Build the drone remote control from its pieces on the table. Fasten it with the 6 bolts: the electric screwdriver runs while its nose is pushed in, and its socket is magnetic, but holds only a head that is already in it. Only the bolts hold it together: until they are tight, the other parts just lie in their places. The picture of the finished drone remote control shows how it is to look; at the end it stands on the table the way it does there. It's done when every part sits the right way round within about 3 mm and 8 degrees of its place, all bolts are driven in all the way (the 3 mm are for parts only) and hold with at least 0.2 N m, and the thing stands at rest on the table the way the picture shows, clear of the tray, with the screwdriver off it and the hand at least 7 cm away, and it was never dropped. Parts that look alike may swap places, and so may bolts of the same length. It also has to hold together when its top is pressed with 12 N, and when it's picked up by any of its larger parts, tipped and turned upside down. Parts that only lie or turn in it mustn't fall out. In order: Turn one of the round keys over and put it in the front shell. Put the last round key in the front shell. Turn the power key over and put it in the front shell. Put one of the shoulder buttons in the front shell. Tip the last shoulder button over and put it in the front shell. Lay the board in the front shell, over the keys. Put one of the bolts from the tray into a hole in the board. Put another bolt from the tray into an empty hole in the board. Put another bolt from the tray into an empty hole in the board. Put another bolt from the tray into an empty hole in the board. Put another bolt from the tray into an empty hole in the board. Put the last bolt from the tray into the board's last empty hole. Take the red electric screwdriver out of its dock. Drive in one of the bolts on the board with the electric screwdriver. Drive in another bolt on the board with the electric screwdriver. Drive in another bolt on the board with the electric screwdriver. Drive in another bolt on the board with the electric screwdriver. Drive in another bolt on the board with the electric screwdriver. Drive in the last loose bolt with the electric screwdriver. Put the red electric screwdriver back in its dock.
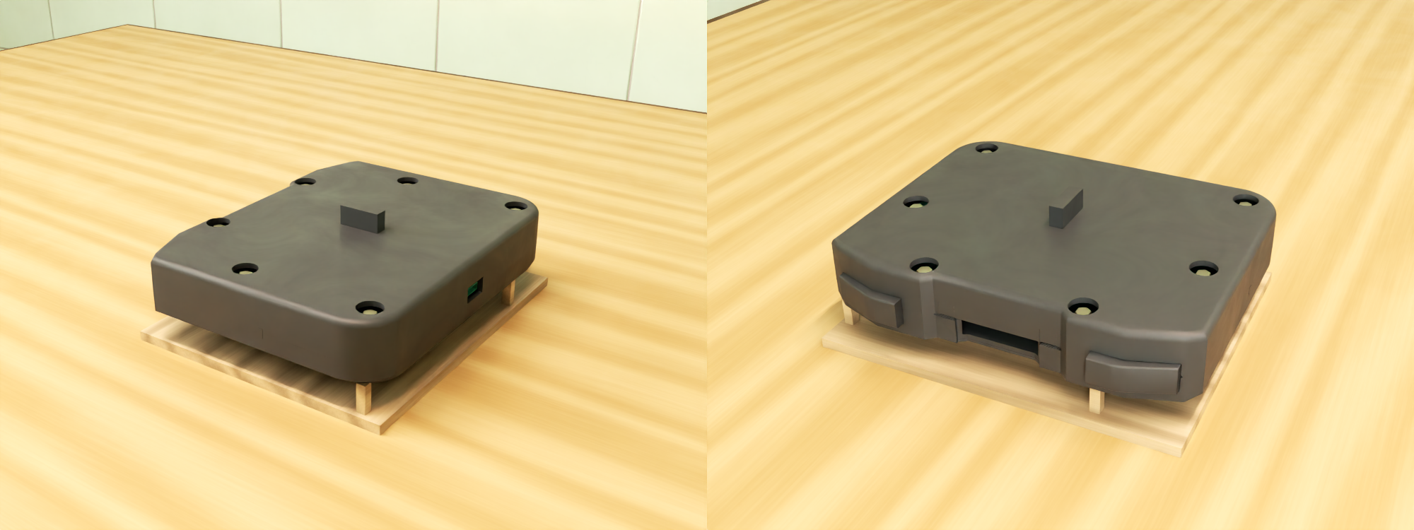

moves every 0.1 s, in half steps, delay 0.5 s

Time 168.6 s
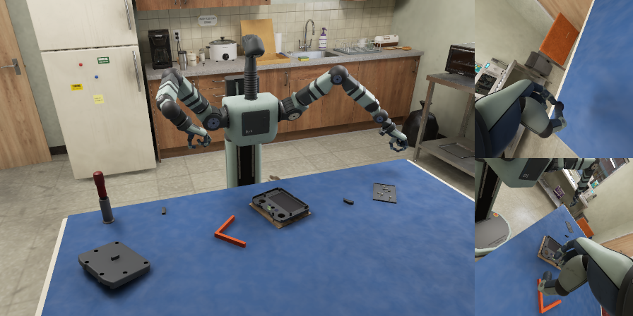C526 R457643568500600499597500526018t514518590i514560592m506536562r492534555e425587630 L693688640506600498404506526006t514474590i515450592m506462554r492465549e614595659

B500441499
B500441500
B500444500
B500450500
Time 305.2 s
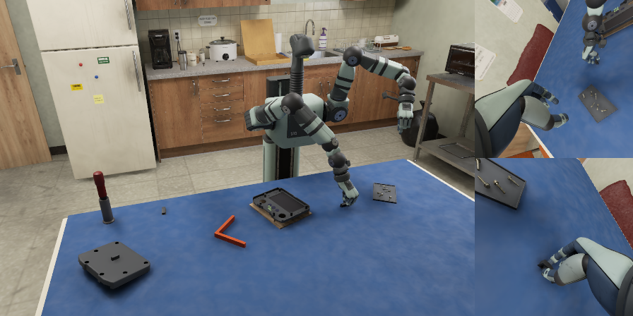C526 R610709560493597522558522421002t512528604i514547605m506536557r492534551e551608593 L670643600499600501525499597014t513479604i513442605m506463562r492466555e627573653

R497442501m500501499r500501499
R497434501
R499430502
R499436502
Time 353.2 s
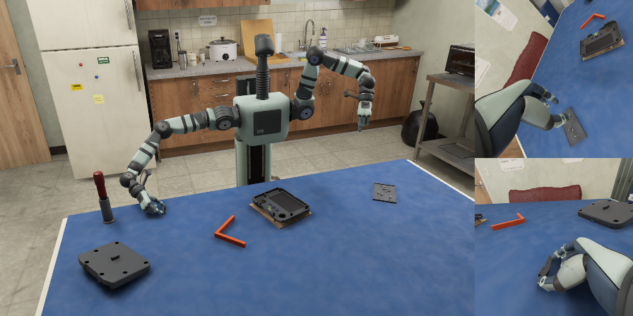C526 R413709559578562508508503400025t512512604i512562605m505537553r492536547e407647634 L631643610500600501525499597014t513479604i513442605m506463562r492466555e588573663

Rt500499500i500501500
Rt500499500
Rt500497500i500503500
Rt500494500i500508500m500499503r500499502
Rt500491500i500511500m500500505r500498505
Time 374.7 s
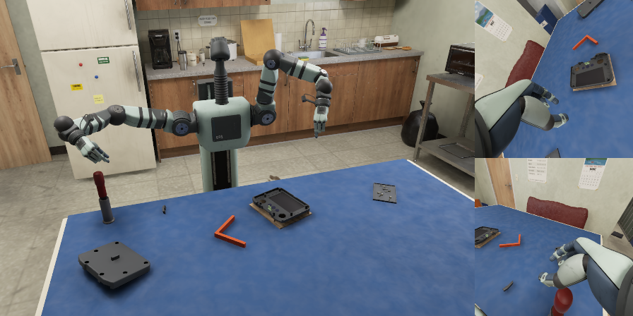C526 R371642548561576522537497407016t513519605i513560605m505537562r492534555e362621616 L580643596500600501526499597014t513479604i513442605m506463562r492466555e537574649

R539520512481470510500i499508502
R539522512481472510500
R537528512481472508500m500500501
R537532512481470506500
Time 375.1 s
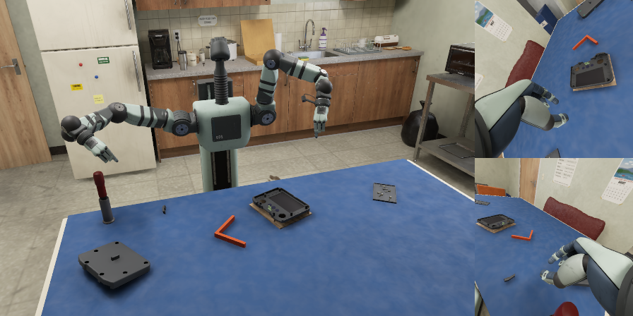C526 R378644550546585525558493419005t513526603i514551604m506537560r492534554e365618613 L580643596500600501526499597014t513479604i513442605m506463562r492466555e537574649

R539534512479470506500
R541538512479472506500e542466486
R541544514480472504500e535474489
R543552516480470502500e532482485
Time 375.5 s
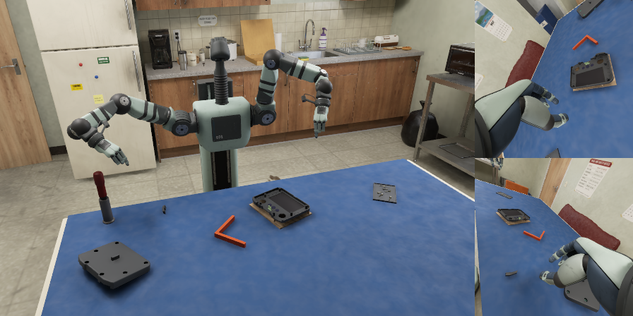C526 R386649552534591522575488435013t512521605i513557606m506537562r492534556e372606612 L580643596500600501525499597014t513479604i513442605m506463562r492466555e537574649

R543562514480472502500e528490479
R543576512482476500500e523502474
R537586510486482501500
R529590509492490501500
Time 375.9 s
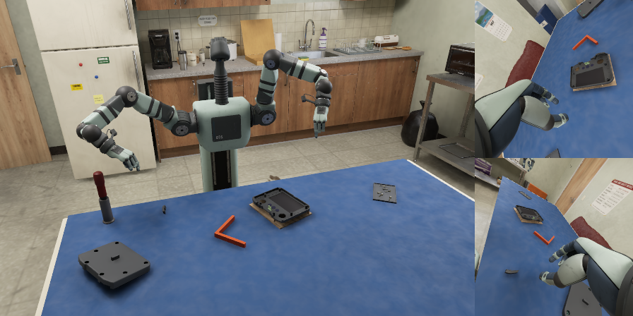C526 R394657554525596515588484456014t512521605i513557606m506537562r492534556e381598609 L580643596500600501525499597014t513479604i513442605m506463562r492466555e537574649

R523588508496494500500
R515578508
R507562507
R503544506
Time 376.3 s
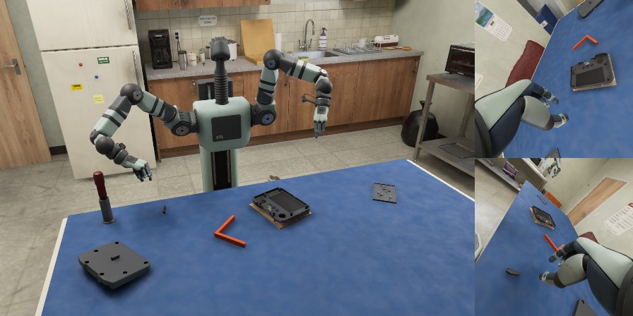C526 R403672556522597506595480477014t512521605i513557606m506537563r492534556e387596604 L580643596500600501525499597014t513479604i513442605m506463562r492466555e537574649

R502526504
R502510502
hold
hold
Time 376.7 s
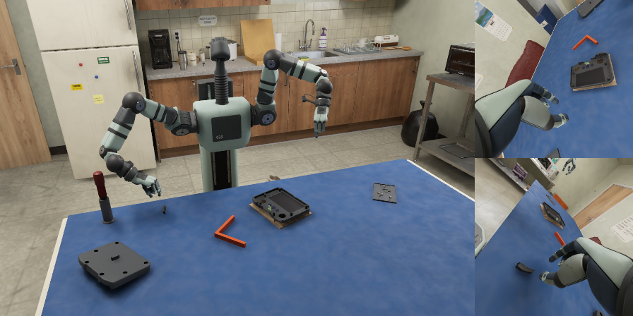C526 R408691557522598504596479483014t512521605i513557606m506537563r492534556e390603595 L580643596500600501526499597014t513479604i513442605m506463562r492466555e537574649

hold
hold
hold
hold
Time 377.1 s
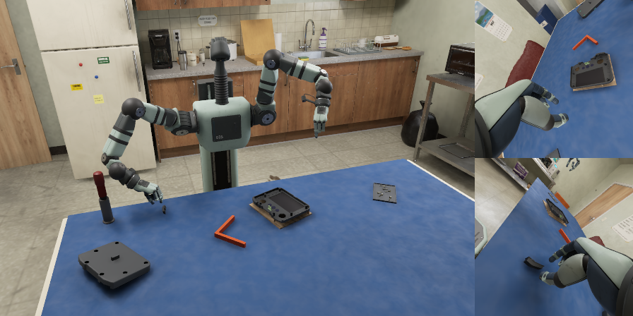C526 R408698558522597503596479483014t512521605i513557606m506537563r492534556e390607592 L580643596500600501526499597014t513479604i513442605m506463562r492466555e537574649

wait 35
R502500504
R507508509500498500500
R515518514500494500500
R519522516500492500500
R518524518500494500500
R513520513500496500500
R509516509
R506514505
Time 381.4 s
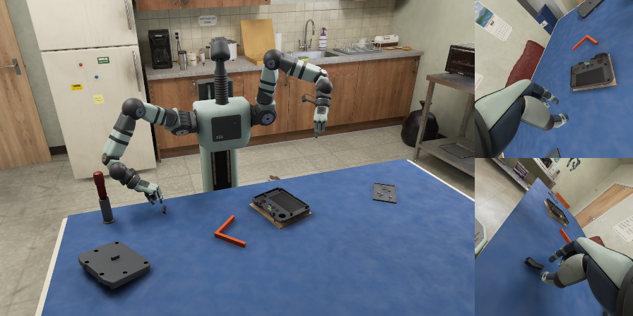C526 R409699559522598504596479484014t512521605i513557606m506537563r492534556e390608591 L580643596500600501526499597014t513479604i513442605m506463562r492466555e537574649

R506514505
R504512502
R504510500
R502506500
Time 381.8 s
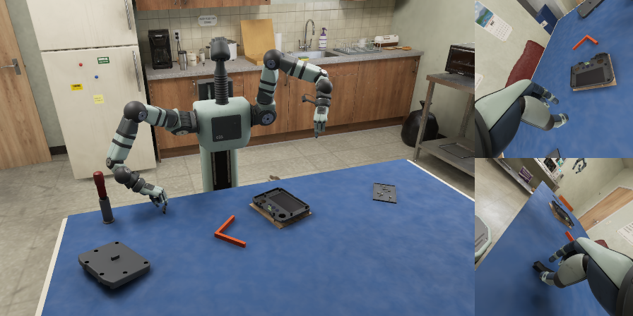C526 R412704562522597505597479488014t512521605i513557606m506537563r492534556e392610588 L580643596500600501526499597014t513479604i513442605m506463562r492466555e537574649

hold
hold
hold
hold
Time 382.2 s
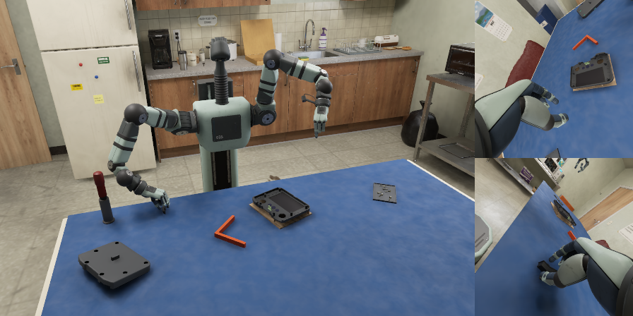C526 R414707562522597505597479489014t512521605i513557606m506537563r492534556e393612587 L580643596500600501526499597014t513479604i513442605m506463562r492466555e537574649

Rt501500499
hold
Rt500504500i500497500
Rt500504500i500494500
hold
Rt500504500i501494500
Rt500504500i501494500
Rt500504500i501494500
Rt500504500i501494500
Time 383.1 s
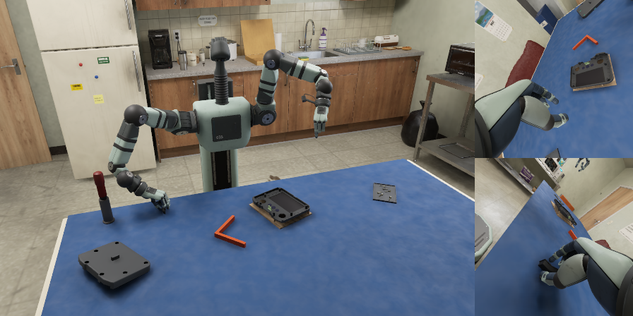C526 R414708562522597505597479489013t513522604i513557606m506537563r492534556e393613587 L580643596500600501526499597014t513479604i513442605m506463562r492466555e537574649

Rt500503499i500495498
Rt500507497i501492496m500500498r500500498
Rt501512496i502488495m500500497
Ri502490496r500500497
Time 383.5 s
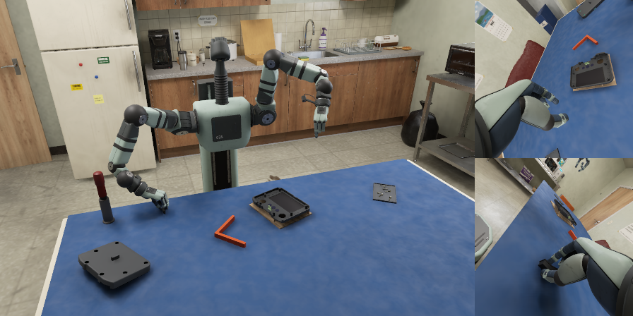C526 R414708562522597505597479489004t513526604i513550606m506537563r492534556e392613587 L580643596500600501526499597014t513479604i513442605m506463562r492466555e537574649

Ri502490496m500500497
Ri501489496m500500497r500500498
Rr500500498
Rm500500497r500500498
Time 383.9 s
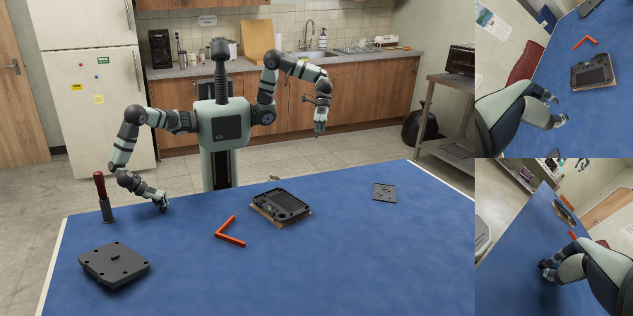C526 R414708562522597505597479489003t513527605i513547606m506537562r492534555e392613587 L580643596500600501526499597014t513479604i513442605m506463562r492466555e537574649

Ri502489496r500500498
Rm500500497r500500498
R502496502r500500498
R502482502m500500498r500500498
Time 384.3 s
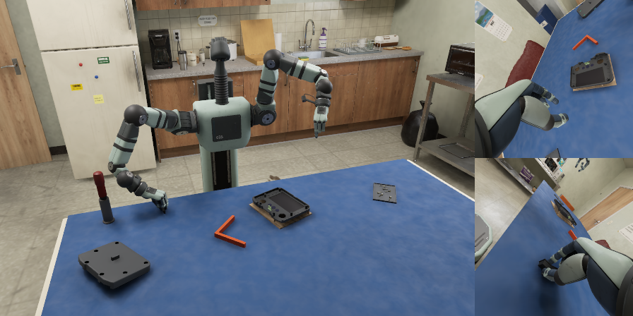C526 R414708562522597505597479489002t513528604i514547605m506537558r492534552e392613587 L580643596500600501526499597014t513479604i513442605m506463562r492466555e537574649

R502466502m500501498r500501498
R500444502
R498426502500498500500
R500420502r499501499
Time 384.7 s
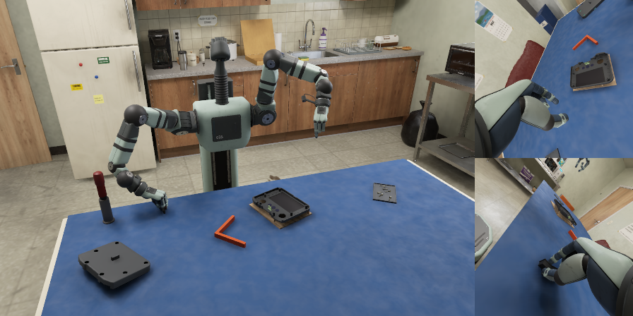C526 R414708562522597505597479489002t513528604i513548605m506537555r492534550e392613587 L580643596500600501526499597014t513479604i513442605m506463562r492466555e537574649

R500424502
R500440504
R500462504500500500500
R500480502
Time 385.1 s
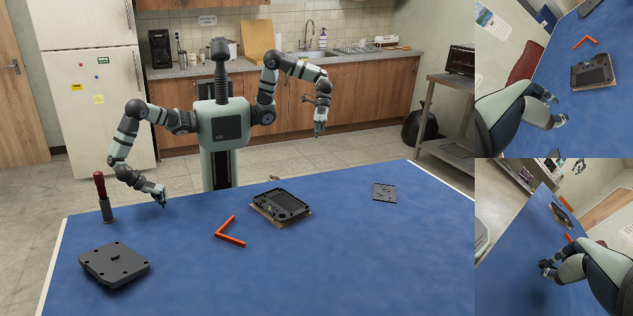C526 R414699562522597505597479489002t513528604i514548605m506538553r492535548e394607589 L580643596500600501526499597014t513479604i513442605m506463562r492466555e537574649

hold
hold
hold
hold
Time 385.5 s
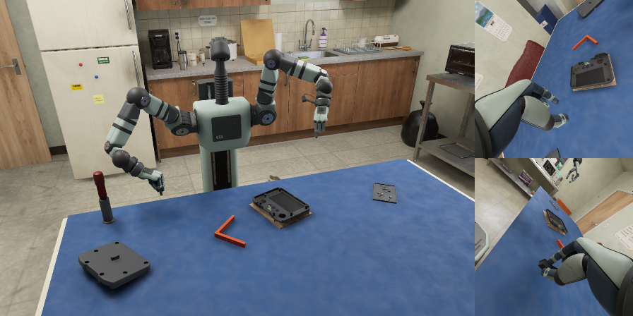C526 R413685562522598505597479489002t513528604i514548605m506538553r491536547e395598596 L580643596500600501526499597014t513479604i513442605m506463562r492466555e537574649

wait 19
B504506500
B510518500
B517532500
B523542500
B527548500
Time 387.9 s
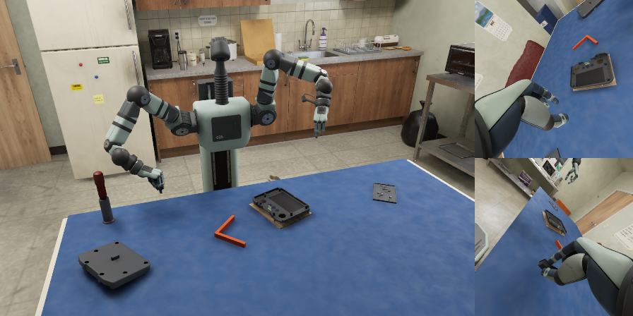C526 R413683562522597505597479489002t513528604i514548605m506538553r491536547e395596597 L580643596500600501526499597014t513479604i513442605m506463562r492466555e537574649

B527548500
Rt502511497 B525544500
B520536500
B514525500
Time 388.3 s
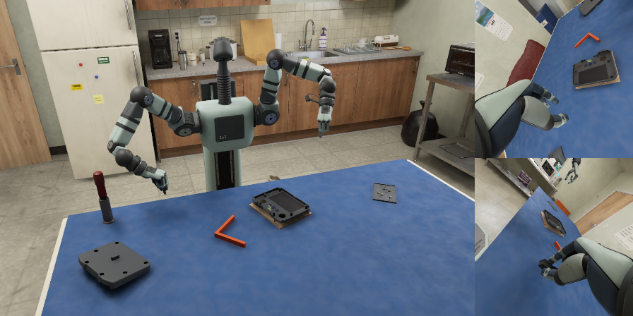C526 R420684560522597505597478489002t513528604i514548605m506538553r491536547e403596595 L587642594500600501526499597014t513479604i513442605m506463562r492466555e546574647

B506512500
Rt501511496
hold
hold
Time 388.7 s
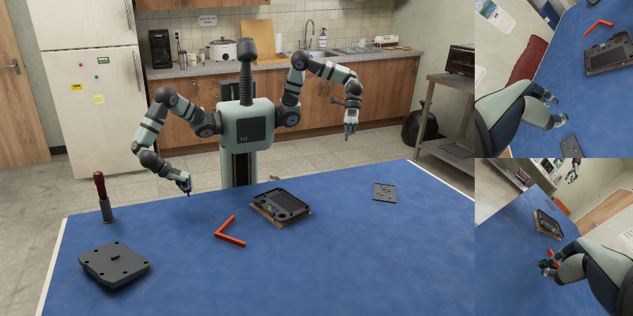C526 R445683554521598505597479489002t513528604i514548605m506538553r491536547e426596589 L612644588499600501525499597014t513479604i513442605m506463562r492466555e568574641

hold
hold
hold
hold
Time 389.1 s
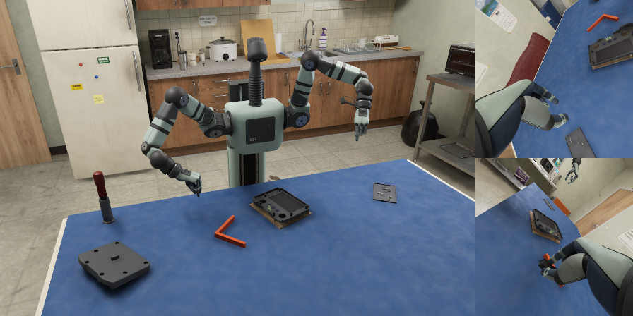C526 R452683552521598505597479489002t513528604i514548605m506538553r491536547e434596588 L619643586499600501526499597014t513479604i513442605m506463562r492466555e575573640

hold
hold
hold
hold
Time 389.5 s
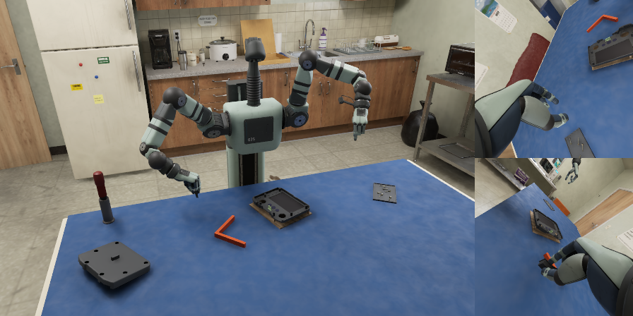C526 R452683552522597505597479489002t513528604i514548606m506538553r491536547e433596588 L618643586500600501526499597014t513479604i513442605m506463562r492466555e576574640

hold
hold
hold
hold
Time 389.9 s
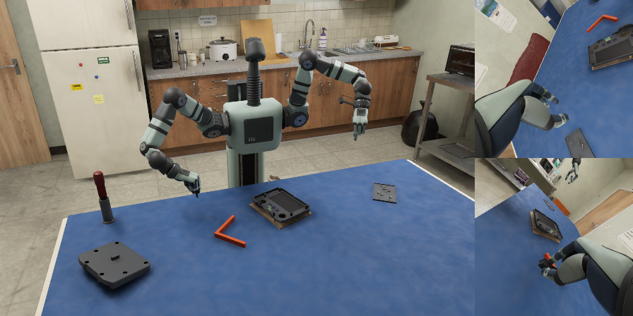C526 R452683552522597505597479489002t513528604i514548606m506538553r491536547e433596588 L618643586500600501526499597014t513479604i513442605m506463562r492466555e576574640

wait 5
Rt500511497
hold
hold
R502498502
R514498499500494502500
R531498493500488502500
R551498489500480504500t502511496
R568496485497474506500
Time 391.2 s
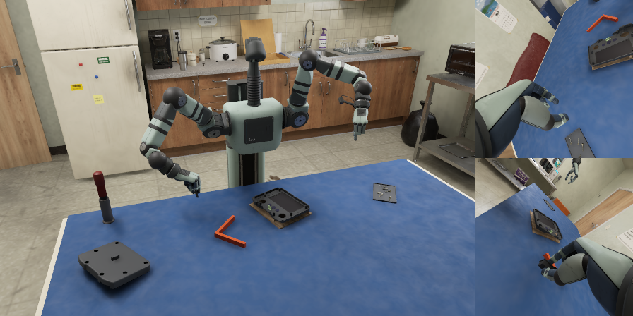C526 R452683552522597505597479489002t513528604i514548605m506538553r491536547e433596588 L618643586500600501526499597014t513479604i513442605m506463562r492466555e576574640

R580494482497470508500
R586494480497466508500
R590496481495466506500
R592498481495466506500t501511497
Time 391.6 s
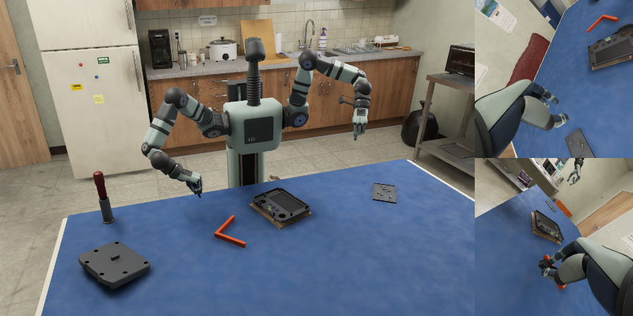C526 R455683551521598506598480494002t512528604i514548605m506538553r491536547e436596586 L618643586500600501526499597014t513479604i513442605m506463562r492466555e576574640

R594500481495466506500
R595502479495466506500
R593504479495468506500
R591508479493470505500
